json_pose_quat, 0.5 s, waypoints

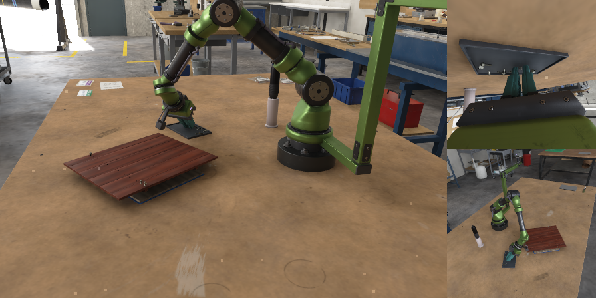R 302 -311 21, -40 -54 -74, 80 -60 0, 11. Camera 472 911 459, -22 -89 -40, -97 23 2
{"arm": {"position": [0.302, -0.311, 0.021], "rotation": [0.161, 0.835, 0.417, -0.321], "gripper": 0.011}}

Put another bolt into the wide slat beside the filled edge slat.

{"arm": {"position": [0.306, -0.303, 0.033], "rotation": [0.157, 0.836, 0.426, -0.309], "gripper": 0.000}}
